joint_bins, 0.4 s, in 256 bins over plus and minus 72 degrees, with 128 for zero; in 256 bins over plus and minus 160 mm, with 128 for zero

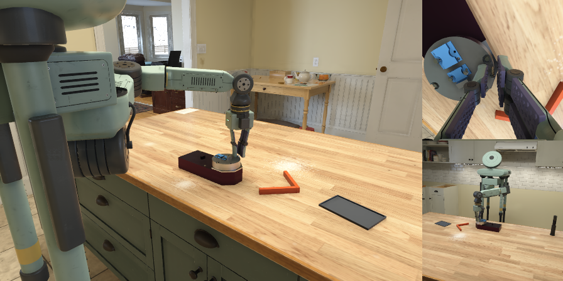R joints -55 104 94 94 79 86 -102, 765 79 856, 3 5 -100, 89 -46 0, 12. Torso joints 618. Base. Camera 0 -513 1222, 69 65 -32, 69 -73 -1

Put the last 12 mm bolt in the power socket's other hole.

134 136 135 141 146 128 107 26 129 128 128 128
